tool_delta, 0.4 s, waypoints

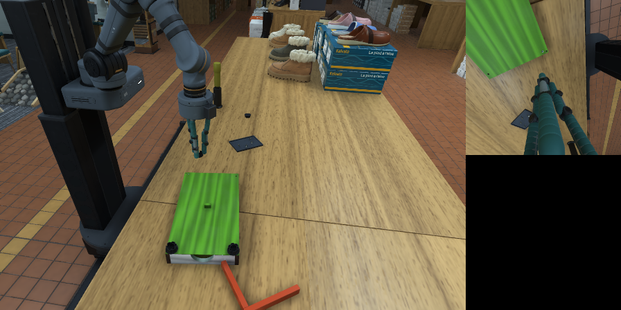R -103 523 779, 0 100 0, -95 0 -31, 23. Base. Camera 610, 1 57 82, 100 -2 0

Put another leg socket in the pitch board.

R553543509500500508477
